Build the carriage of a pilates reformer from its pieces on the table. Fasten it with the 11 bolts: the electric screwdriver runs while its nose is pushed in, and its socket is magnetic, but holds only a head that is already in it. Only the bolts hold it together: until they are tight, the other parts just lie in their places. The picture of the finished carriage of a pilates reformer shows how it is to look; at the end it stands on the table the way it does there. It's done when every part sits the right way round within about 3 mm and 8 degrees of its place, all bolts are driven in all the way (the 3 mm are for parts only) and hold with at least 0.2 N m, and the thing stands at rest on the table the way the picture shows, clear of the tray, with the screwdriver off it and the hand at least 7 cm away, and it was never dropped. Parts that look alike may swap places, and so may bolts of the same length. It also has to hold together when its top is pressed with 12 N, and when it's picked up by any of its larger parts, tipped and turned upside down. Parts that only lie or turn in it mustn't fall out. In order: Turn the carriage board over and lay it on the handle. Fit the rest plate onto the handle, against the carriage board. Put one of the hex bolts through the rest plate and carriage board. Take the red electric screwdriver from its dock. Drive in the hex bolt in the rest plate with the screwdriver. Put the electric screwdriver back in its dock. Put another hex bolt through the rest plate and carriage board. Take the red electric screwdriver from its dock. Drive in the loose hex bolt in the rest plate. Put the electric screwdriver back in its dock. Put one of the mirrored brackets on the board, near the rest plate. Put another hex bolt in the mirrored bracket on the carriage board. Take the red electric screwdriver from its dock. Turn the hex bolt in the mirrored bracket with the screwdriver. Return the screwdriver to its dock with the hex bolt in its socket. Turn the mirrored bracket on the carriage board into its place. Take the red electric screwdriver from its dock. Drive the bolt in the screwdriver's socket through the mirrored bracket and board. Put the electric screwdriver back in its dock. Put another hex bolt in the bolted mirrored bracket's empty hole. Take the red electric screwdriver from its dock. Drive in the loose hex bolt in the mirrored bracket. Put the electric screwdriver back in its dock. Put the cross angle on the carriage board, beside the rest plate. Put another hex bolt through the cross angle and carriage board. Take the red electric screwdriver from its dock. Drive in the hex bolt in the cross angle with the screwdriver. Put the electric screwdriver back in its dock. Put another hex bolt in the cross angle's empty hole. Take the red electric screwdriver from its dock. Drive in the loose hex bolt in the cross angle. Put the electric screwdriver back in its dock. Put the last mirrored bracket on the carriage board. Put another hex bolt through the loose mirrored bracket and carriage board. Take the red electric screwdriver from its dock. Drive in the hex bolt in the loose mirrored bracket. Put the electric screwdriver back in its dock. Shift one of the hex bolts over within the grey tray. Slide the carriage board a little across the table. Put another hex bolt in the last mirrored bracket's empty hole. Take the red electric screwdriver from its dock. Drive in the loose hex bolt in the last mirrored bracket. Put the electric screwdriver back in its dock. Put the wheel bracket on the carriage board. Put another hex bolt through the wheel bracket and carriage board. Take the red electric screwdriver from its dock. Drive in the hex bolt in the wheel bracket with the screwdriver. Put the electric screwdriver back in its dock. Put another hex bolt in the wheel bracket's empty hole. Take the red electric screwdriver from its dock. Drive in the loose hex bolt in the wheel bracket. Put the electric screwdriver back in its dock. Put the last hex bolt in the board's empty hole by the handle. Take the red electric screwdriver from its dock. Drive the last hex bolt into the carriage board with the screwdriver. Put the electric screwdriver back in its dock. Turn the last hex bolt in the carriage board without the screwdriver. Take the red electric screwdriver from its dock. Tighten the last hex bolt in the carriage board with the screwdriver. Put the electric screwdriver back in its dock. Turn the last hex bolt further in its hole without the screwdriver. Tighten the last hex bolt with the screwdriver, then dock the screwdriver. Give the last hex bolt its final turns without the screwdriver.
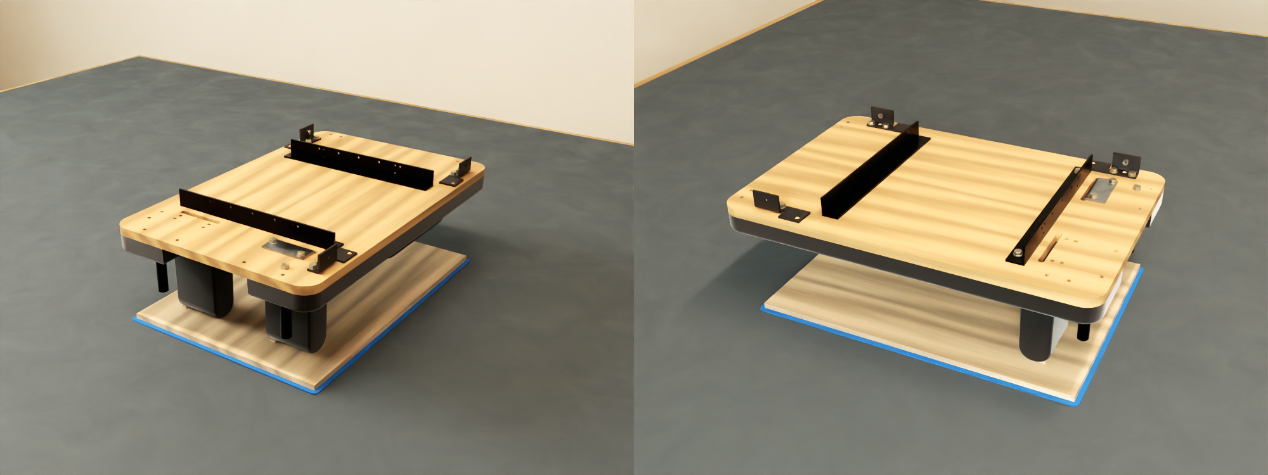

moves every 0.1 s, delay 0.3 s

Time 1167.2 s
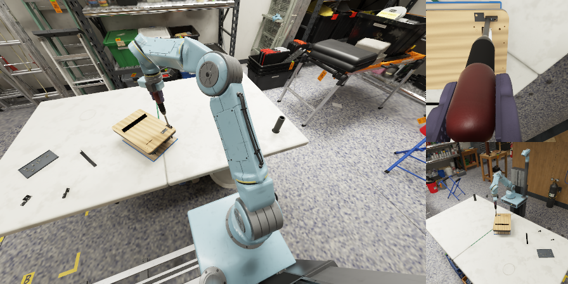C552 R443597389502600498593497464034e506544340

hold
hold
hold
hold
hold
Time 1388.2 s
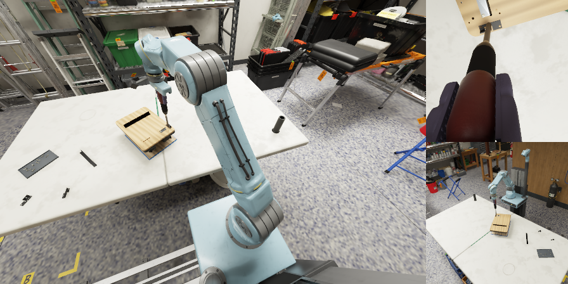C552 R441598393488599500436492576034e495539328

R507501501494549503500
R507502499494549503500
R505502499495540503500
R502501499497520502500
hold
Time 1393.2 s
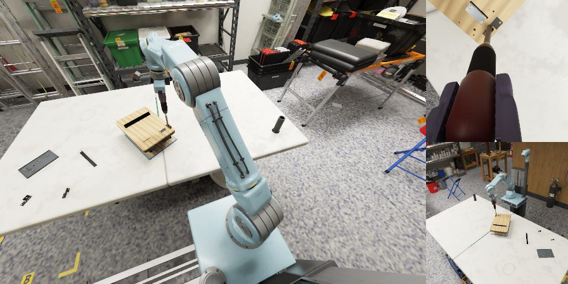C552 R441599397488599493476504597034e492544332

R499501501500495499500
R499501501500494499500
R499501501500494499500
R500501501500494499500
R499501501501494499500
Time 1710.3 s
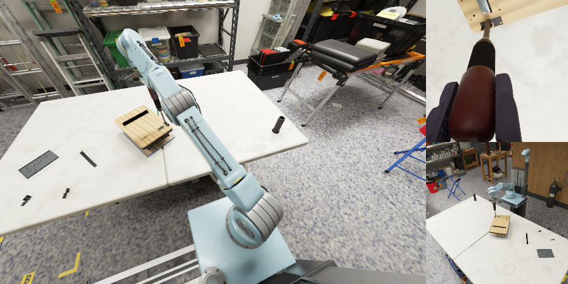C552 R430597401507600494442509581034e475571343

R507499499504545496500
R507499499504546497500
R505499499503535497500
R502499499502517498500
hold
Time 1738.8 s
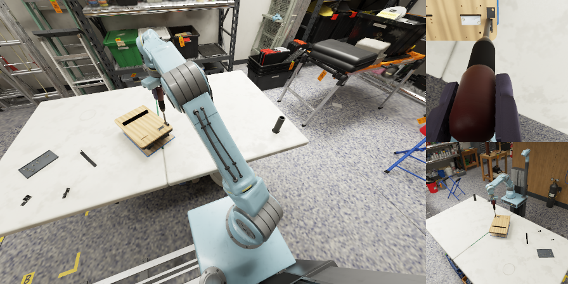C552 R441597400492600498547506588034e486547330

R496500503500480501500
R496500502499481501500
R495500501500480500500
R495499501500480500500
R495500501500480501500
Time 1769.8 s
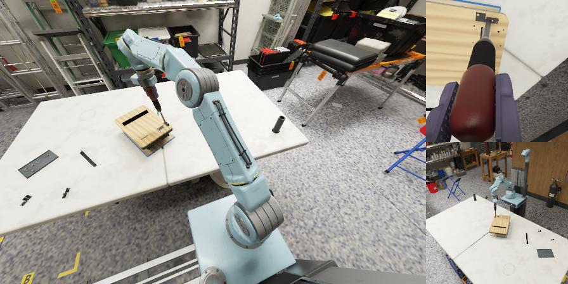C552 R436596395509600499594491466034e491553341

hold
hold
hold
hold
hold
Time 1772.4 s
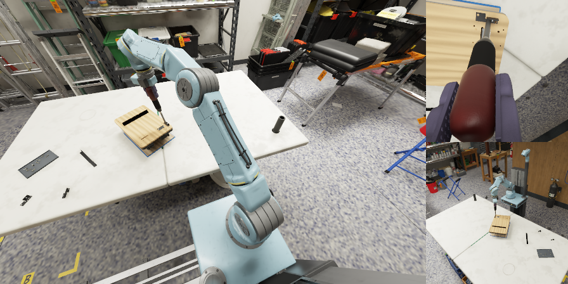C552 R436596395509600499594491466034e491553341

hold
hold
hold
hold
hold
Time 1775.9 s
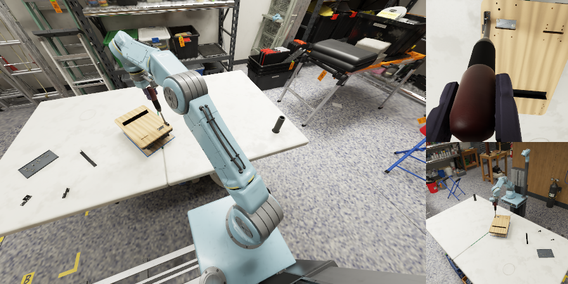C552 R430596392509600499449503414034e483554336

R498502506504547498500
R499503506504544498500
R500502504502528498500
R500501501501510499500
R500502500500502499500
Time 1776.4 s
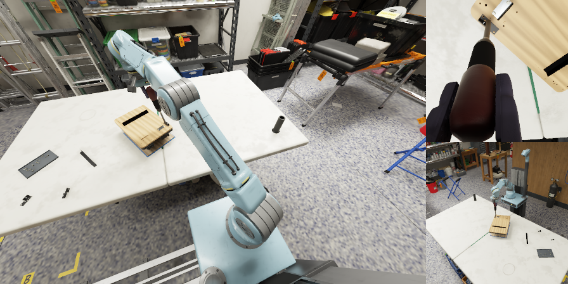C552 R428596395509600498401509487034e477560337

hold
hold
hold
hold
R501502500
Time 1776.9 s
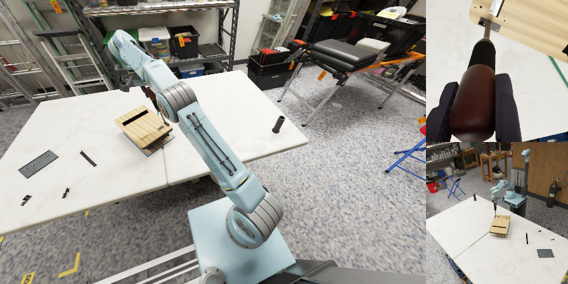C552 R427597396509600498401509512034e476562338

hold
hold
hold
hold
hold
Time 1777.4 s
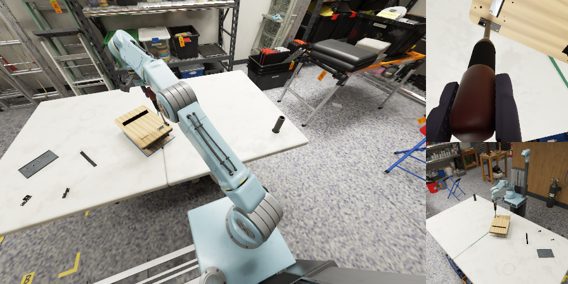C552 R427597396509600498401509512034e476562337

hold
hold
hold
hold
hold
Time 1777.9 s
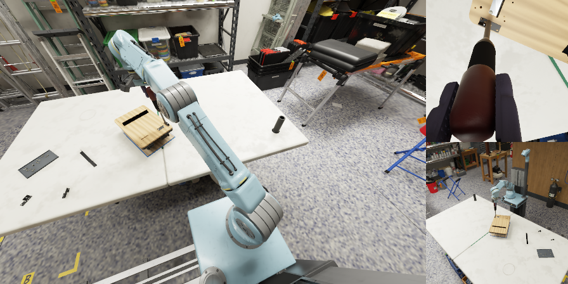C552 R428597396509600498401509512034e476562337

hold
hold
Re502496501
R501502500e503491501
Re503487500
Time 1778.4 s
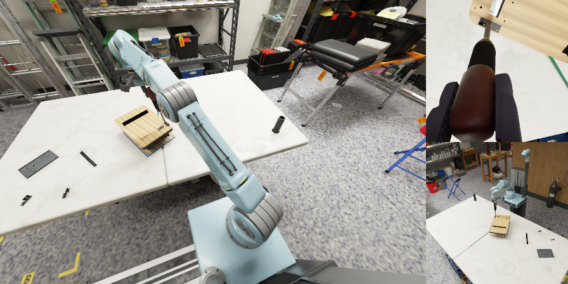C552 R428597396509600498401509512034e476562338

R500503500e502485499
Re501482499
Re501480499
Re502479500
Re501480501
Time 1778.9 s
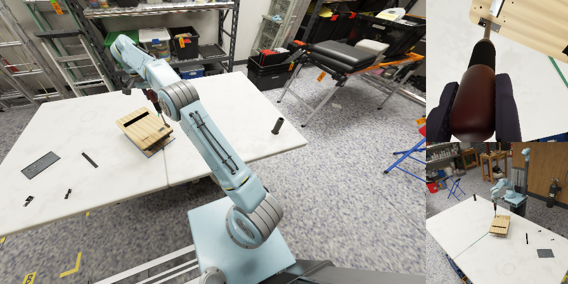C552 R427601396509600498401509512034e477561338

Re500480501
Re500481501
Re500482501
R500502500e499485502
R500501500e499488501
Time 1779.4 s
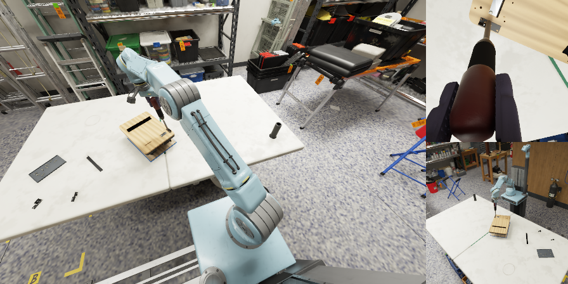C552 R427611396509600498401509512034e478560338

Re499490501
hold
Re499495501
hold
hold
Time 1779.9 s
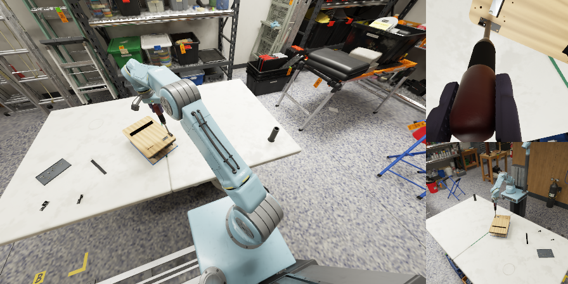C552 R427620396509600498401509512034e478561338

hold
hold
hold
hold
hold
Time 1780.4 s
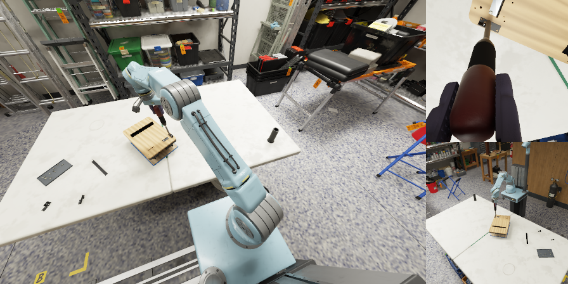C552 R427622396509600498401509512034e478561339

hold
hold
hold
R501501500
B500501500
R502501501 B500502500
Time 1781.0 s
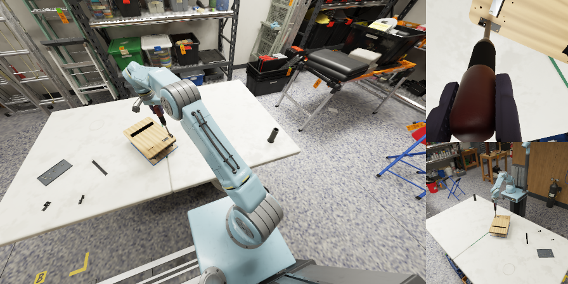C552 R427622396509600498401509512034e478561339

R503501501 B500503500
R504502501 B500503500
R504501501 B500504500
R505501501 B500504500
R506501501 B500505500
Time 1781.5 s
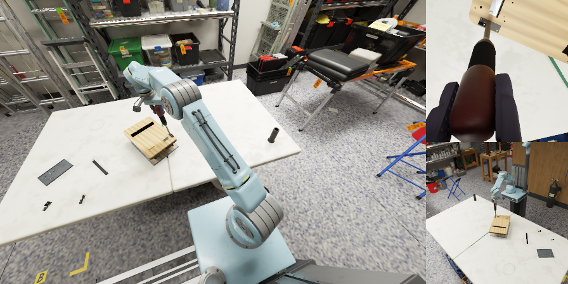C552 R428622396509600498401509512034e479561339

R506501502 B500506500
R507501502 B500507500
R508502502 B500508500
R509501502 B501508500
R509501503 B501509500
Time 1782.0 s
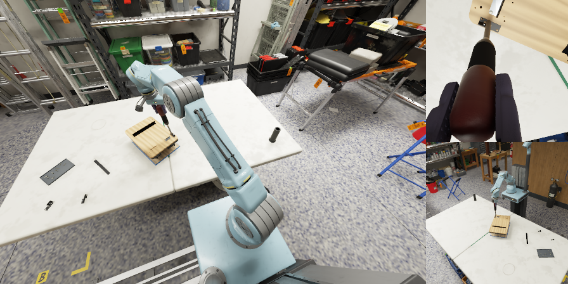C552 R431622397509600498401509512034e481559339

R509502504 B500509500
R510501503 B500510499
R511501503 B500510499
R512501504 B500511500
R512501504 B501512500
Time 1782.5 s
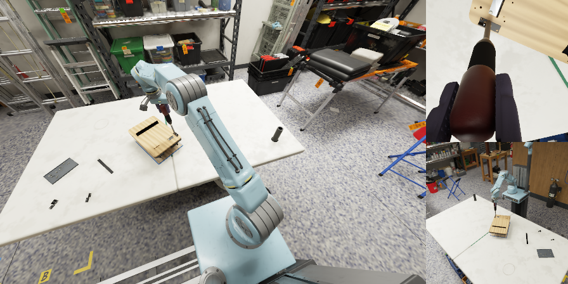C552 R435622399509600498401510512034e483557340

R512501504 B501512500
R513502505 B500513500
R514500504 B500513500
R514501505 B500514500
R514502505 B500514500
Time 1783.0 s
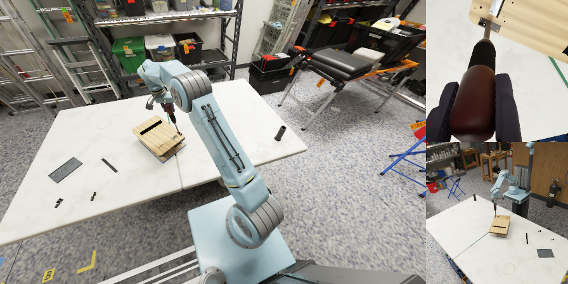C552 R442622400509600498401510512034e487555340

R515501504 B501515500
R515501505 B501515499
R515501506 B500515499
R516501505 B500516500
R517501505 B500516500
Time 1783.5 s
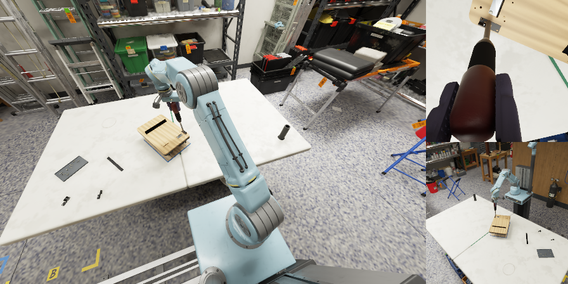C552 R449622403509600498401510512034e492552340

R515501505 B501516500
R517501505 B501516500
R517502506 B500517500
R517500505 B500517500
R517501506 B500517499
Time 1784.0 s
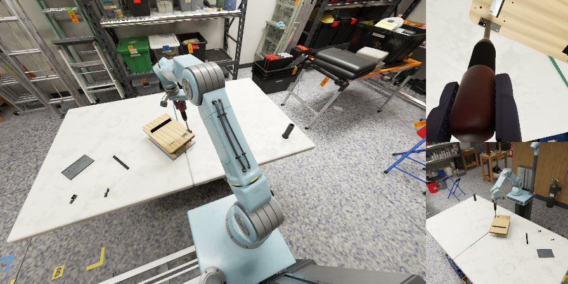C552 R457622405509600498401509512034e496550341

R517502506 B501517499
R518501506 B501518500
R518501506 B500518500
R517501505 B500517500
R518501506 B500517500
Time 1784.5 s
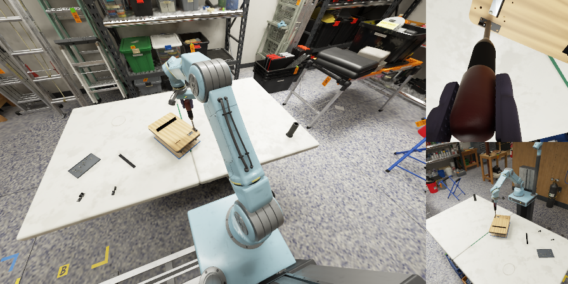C552 R466622408509600498401509512034e501548342

R517501506 B501517500
R517501505 B501518499
R517502506 B500517499
R518501506 B500517500
R517501506 B500517500
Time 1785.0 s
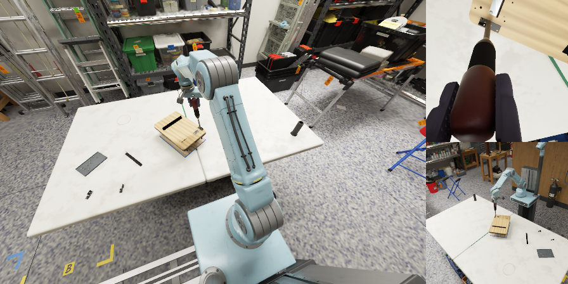C552 R475622411509600498401510512034e505547343

R517502505 B501517500
R517501505 B501517500
R516501506 B500516500
R516501505 B500515499
R516501505 B500515499
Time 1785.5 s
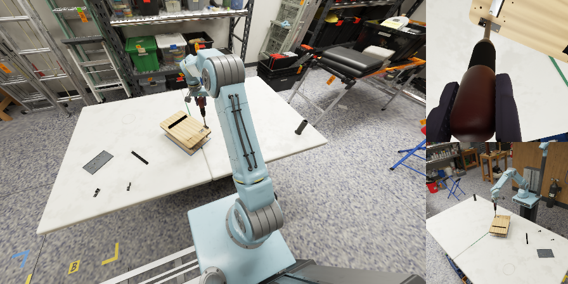C552 R484622414509600498401510512034e510546344

R516501505 B500515500
R515501505 B501515500
R515501505 B501515500
R515501505 B500514500
R515500504 B500514500
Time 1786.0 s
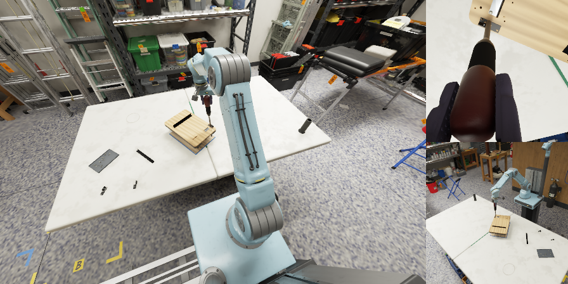C552 R491622416509600498401509512034e513546345

R514501505 B500513500
R512502505 B500512500
R512501503 B500512500
R512501504 B500512499
R511501503 B501511499
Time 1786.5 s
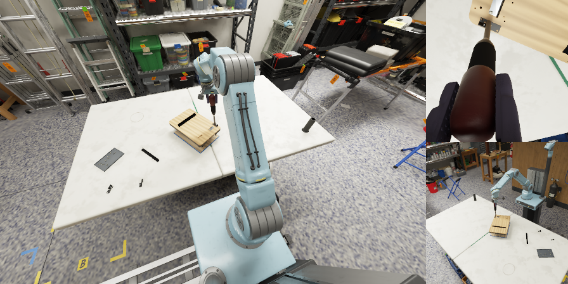C552 R499622419509600498401510512034e517546346

R511501503 B501510500
R510501504 B500509500
R510501503 B500509500
R509502503 B500508500
R508501503 B500508500
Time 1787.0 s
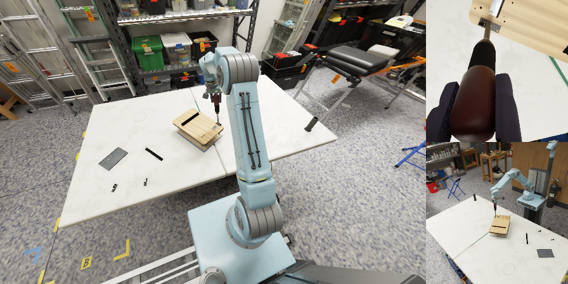C552 R504622420509600498401509512034e519546346

R508501502 B500507500
R507501502 B500506500
R506501501 B500506500
R506501502 B500505500
R504501501 B500504500
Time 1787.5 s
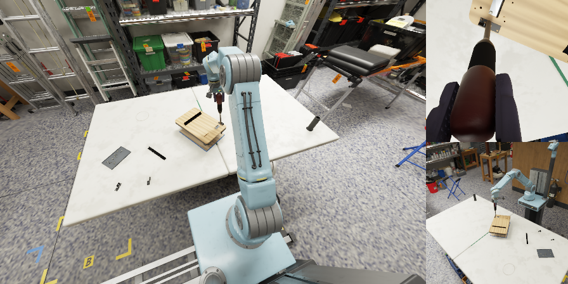C552 R508622422509600498401509512034e521546347

R504501501 B500503500
R504501501 B500503500
hold
R502502500 B500501500
hold
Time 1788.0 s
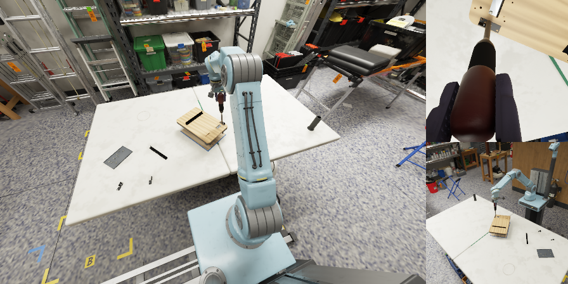C552 R510622422509600498401509512034e522547347

hold
R501501500
hold
hold
hold
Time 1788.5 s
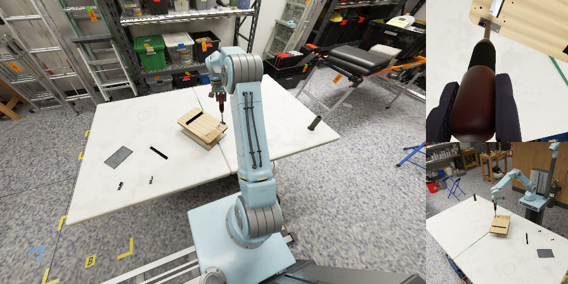C552 R511622422509600498401509512034e522547348

hold
hold
hold
hold
R500499500500500500500
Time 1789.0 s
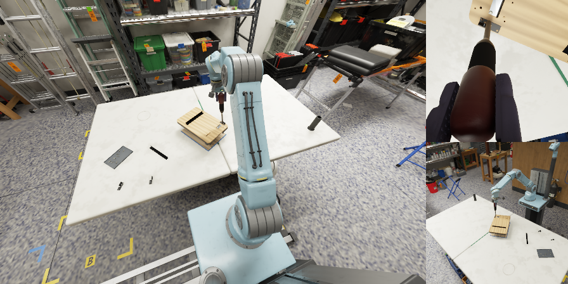C552 R511622423509600498401509512034e522547348

hold
hold
hold
hold
hold
